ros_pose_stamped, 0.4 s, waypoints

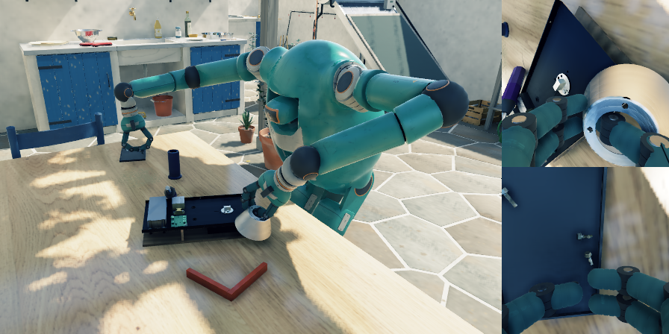R 497 -445 24, -14 8 -99, -96 24 16, 4, tips 0 -11 129, 12 10 130, -12 10 130. L 415 257 88, 18 -66 -73, -23 69 -68, 1, tips 0 10 146, 12 -6 147, -12 -9 147. Base. Camera 892 1031 590, -48 -78 -39, -86 52 1
right_pose: {position: {x: 0.4968, y: -0.4447, z: 0.0235}, orientation: {x: 0.614, y: -0.785, z: -0.074, w: 0.032}}
right_gripper: {position: 0.0038}
right_thumb: {thumb_x: 0.0000, thumb_y: -0.0109, thumb_z: 0.1294}
right_index: {index_x: 0.0115, index_y: 0.0101, index_z: 0.1305}
right_middle: {middle_x: -0.0115, middle_y: 0.0099, middle_z: 0.1304}
left_pose: {position: {x: 0.4146, y: 0.2566, z: 0.0879}, orientation: {x: -0.141, y: 0.919, z: -0.366, w: 0.041}}
left_gripper: {position: 0.0006}
left_thumb: {thumb_x: 0.0000, thumb_y: 0.0103, thumb_z: 0.1459}
left_index: {index_x: 0.0115, index_y: -0.0063, index_z: 0.1471}
left_middle: {middle_x: -0.0115, middle_y: -0.0086, middle_z: 0.1469}
base: {forward: 0.0000, left: 0.0000, turn_left: 0.000}

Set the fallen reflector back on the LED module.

right_gripper: {position: 0.0039}
right_thumb: {thumb_x: 0.0000, thumb_y: -0.0106, thumb_z: 0.1291}
right_index: {index_x: 0.0115, index_y: 0.0094, index_z: 0.1302}
right_middle: {middle_x: -0.0115, middle_y: 0.0093, middle_z: 0.1306}
left_pose: {position: {x: 0.4146, y: 0.2567, z: 0.0953}, orientation: {x: -0.141, y: 0.919, z: -0.366, w: 0.041}}
left_gripper: {position: 0.0000}
left_thumb: {thumb_x: 0.0000, thumb_y: 0.0026, thumb_z: 0.1428}
left_index: {index_x: 0.0115, index_y: -0.0001, index_z: 0.1446}
left_middle: {middle_x: -0.0115, middle_y: -0.0043, middle_z: 0.1450}
base: {forward: -0.0001, left: 0.0000, turn_left: 0.000}
